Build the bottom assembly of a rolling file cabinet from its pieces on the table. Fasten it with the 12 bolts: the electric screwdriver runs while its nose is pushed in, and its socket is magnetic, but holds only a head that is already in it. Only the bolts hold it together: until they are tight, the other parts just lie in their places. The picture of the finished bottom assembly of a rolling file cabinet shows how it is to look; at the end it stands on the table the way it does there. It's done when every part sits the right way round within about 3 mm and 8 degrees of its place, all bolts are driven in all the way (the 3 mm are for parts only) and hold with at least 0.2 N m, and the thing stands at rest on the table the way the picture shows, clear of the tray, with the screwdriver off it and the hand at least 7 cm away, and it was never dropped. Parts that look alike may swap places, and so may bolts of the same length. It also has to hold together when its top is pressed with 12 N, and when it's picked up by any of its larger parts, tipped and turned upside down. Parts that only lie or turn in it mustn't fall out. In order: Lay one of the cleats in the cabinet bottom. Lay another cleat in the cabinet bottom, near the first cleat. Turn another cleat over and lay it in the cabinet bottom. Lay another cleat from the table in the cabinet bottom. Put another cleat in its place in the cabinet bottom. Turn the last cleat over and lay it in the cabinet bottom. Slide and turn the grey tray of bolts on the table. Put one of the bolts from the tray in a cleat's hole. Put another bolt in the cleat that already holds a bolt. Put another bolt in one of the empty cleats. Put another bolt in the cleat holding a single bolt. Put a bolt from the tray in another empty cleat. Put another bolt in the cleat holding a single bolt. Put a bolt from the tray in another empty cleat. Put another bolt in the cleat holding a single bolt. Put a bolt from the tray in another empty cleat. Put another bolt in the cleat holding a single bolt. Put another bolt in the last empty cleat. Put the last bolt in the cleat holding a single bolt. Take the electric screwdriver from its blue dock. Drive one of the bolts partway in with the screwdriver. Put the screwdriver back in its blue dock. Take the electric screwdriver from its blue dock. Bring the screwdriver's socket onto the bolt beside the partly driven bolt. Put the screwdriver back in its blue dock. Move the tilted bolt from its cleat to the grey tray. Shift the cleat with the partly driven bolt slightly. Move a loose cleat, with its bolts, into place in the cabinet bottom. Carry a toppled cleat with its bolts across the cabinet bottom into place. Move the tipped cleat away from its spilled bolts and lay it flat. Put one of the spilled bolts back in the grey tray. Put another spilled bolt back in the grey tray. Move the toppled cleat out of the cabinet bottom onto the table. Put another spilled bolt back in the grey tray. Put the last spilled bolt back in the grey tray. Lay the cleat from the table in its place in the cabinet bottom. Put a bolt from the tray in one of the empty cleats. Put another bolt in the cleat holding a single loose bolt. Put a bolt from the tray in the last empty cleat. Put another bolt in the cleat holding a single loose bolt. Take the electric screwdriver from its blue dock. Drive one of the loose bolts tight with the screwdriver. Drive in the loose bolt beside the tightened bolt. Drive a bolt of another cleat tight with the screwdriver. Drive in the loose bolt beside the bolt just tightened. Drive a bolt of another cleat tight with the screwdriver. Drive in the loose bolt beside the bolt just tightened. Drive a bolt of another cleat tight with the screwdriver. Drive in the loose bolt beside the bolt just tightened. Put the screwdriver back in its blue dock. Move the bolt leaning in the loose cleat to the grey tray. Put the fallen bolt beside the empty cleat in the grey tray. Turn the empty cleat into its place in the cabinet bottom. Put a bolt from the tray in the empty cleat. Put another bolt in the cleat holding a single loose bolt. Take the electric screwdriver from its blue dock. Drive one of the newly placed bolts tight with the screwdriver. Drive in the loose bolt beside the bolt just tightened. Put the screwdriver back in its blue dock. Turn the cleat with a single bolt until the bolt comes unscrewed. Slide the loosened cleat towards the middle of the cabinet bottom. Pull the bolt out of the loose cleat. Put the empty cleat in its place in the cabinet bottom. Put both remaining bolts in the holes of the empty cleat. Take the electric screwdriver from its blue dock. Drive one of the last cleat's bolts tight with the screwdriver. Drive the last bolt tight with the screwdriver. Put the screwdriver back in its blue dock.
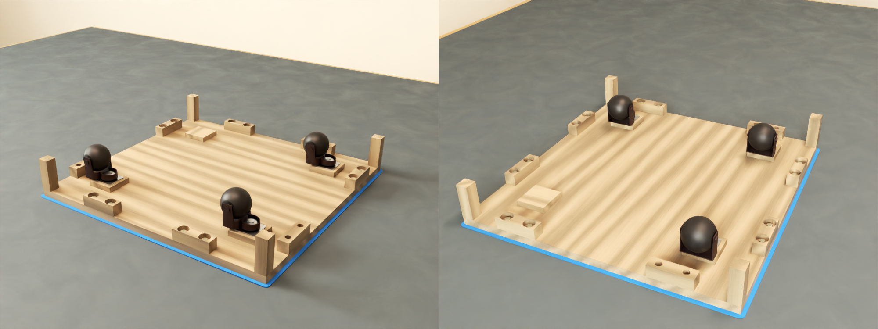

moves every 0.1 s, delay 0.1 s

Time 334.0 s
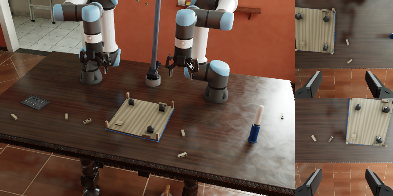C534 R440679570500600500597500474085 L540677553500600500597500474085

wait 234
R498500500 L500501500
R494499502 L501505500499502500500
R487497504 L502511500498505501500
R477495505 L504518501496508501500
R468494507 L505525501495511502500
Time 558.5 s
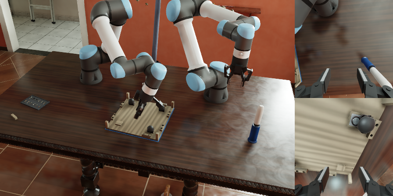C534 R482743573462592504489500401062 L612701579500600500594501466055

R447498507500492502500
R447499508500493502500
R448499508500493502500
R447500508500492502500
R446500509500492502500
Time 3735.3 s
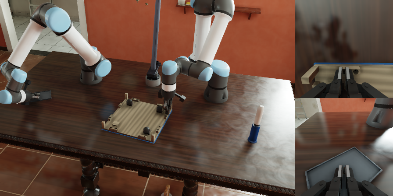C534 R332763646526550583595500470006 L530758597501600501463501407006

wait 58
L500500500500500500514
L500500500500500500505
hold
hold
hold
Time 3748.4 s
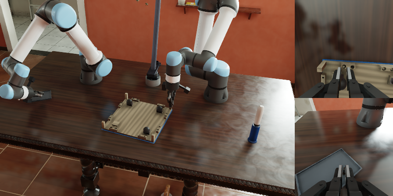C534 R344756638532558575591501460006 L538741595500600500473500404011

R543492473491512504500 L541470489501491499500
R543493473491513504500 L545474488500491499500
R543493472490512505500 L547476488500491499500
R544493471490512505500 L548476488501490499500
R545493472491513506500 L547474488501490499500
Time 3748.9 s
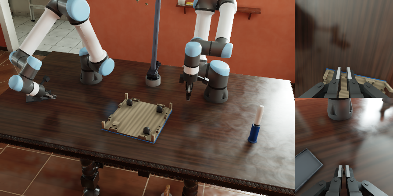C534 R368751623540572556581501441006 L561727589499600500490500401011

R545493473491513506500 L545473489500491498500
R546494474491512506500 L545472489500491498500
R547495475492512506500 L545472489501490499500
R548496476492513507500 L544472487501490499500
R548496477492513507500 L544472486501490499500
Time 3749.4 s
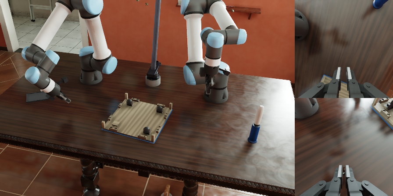C534 R393748609540584536566501425006 L585712583499600500508500400011

R547496479493512507500 L544474486501491499500
R547496480493512508500 L543477487500491499500
R548497480493512508500 L538483489500492499500
R548498481494512508500 L530491492501493499500
R550498483494512508500 L520498494501495499500
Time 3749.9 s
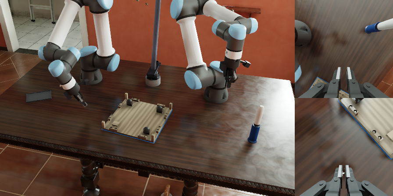C534 R419747598532593519548501412006 L606701577500600501523501403011

R550498486494512509500 L511502497500497500500
R551499489495512509500 L505502499
R551500491495512509500
R551500491496512509500 L500500499500500499500
R551499491496512509500
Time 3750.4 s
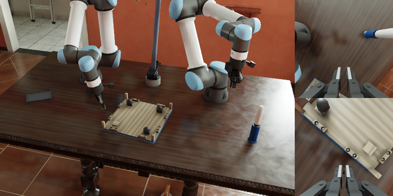C534 R446746592518598506528501404006 L608702576500600501526501403011

R551500492497512509500
R551500493497512509500
R551501495498512509500
R551501497498512510500
R551503499498511510500
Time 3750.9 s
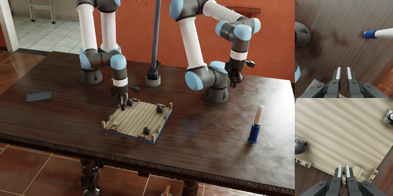C534 R474746589500600500505500400006 L608702576500600501526501403011

R550504500499511510500
R550504500500511509500
R550504500501512509500
R551505501501512509500
R552506502501511510500
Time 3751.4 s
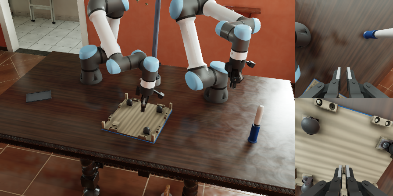C534 R501748589482598503483500401006 L608702576500600501526501403011

R551504502502511510500
R549503500503511509500
R543503500503510507500
R534504501502508506500
R524503501501505504500
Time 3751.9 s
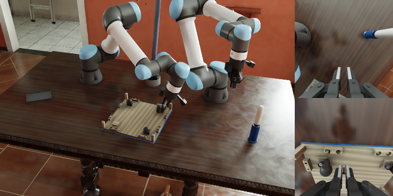C534 R526750589467594511465499406006 L608702576500600501526501403011

R515503501501503503500
R507501500501502501500
hold
R500500500
hold
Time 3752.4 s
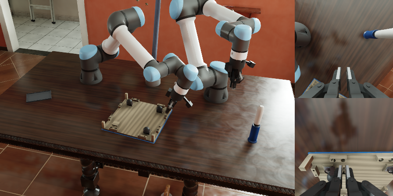C534 R530751590465593514462500407006 L608702576500600501526501403011

hold
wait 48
R501502500
R501505500
R500506501
R500506501
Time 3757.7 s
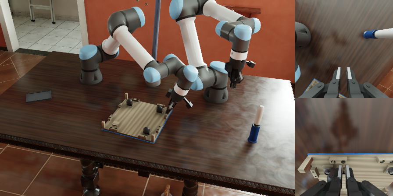C534 R530753590465593514462500407006 L608702576500600501526501403011

R500505501
R500505501
R500505500
R501506500
R500506500
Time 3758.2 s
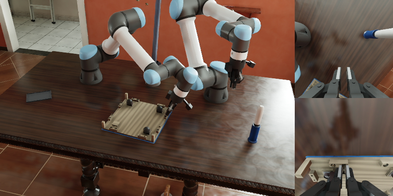C534 R530756590466593514462500407006 L608702576500600501526501403011

R500506500
R500505500
R500505501
R500504500
hold
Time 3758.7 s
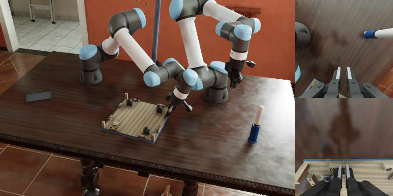C534 R530758590465593514463500407006 L608702576500600501526501403011

hold
hold
hold
hold
hold
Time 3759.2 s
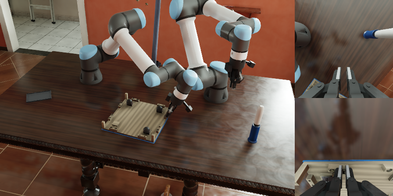C534 R530759590466593513463500407006 L608702576500600501526501403011

hold
hold
R500500500500500500515
R500500500500500500505
hold
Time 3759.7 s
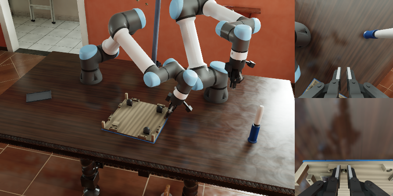C534 R530759590466593513463499407011 L608702576500600501526501403011

hold
hold
hold
hold
hold
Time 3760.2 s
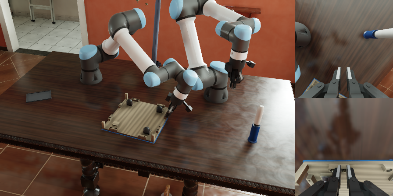C534 R530759590466593513463500407011 L608702576500600501526501403011

hold
hold
hold
hold
hold
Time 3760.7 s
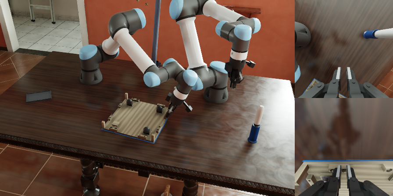C534 R530759590466593513463500407011 L608702576500600501526501403011

hold
hold
hold
hold
hold
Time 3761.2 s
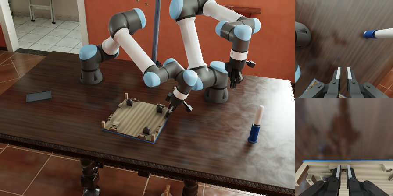C534 R530759590466593513463500407011 L608702576500600501526501403011

hold
hold
hold
hold
hold
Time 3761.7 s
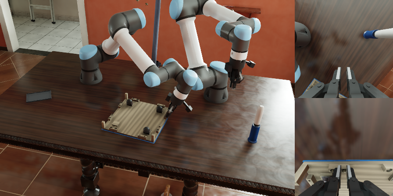C534 R530759590466593513463500407011 L608702576500600501526501403011

hold
hold
hold
hold
hold
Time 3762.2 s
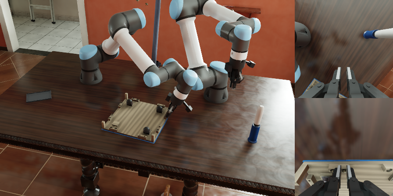C534 R530759590466593513463500407011 L608702576500600501526501403011

hold
hold
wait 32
R500499500 L501500500
R500497500 L504499497500499500500
R500494499 L508499492
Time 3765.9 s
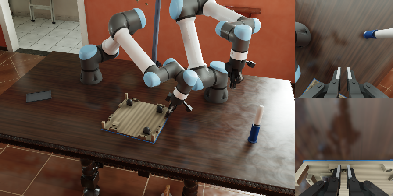C534 R530758590466593513463500407011 L609702576500600501526501403011

R498487500500499500500 L514499484500498500500
R495480501500498499500 L521499478500497500540
R489473503499498498500 L529500472500496500540
R482470505499497498500 L533503469500495500540
R473469508499496498500 L535506465500495500518
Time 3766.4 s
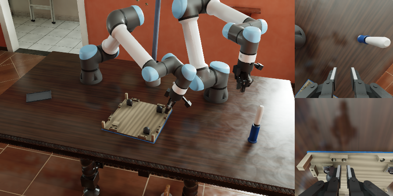C534 R527748591467594512465499406011 L620701564500600501531501405055

R465473510500495498500 L533509465499496500500
R460478511500494497500 L530511469499496499500
R456483512499495497500 L524510475499496499500
R454485512499495498500 L517507483
R452485512499495498500 L511505490
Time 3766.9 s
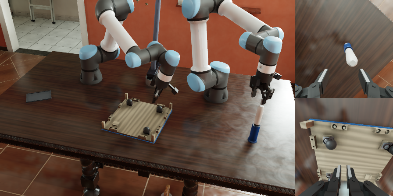C534 R506736597471596507474500403011 L635706548499600501539501408062

R451485511500495497500 L505502495500499499500
R451485511500494497500
R451485512499494498500
R452484513499495498500
R452484513500495497500 L500500500
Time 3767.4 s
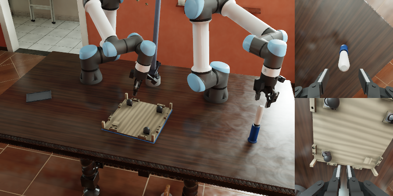C534 R482729603476597503484499401011 L637707546500600501540501408062

R451484514500495497500
R452484513500495498500
R454485512500495498500
R454485512500494498500
R453485513500494498500
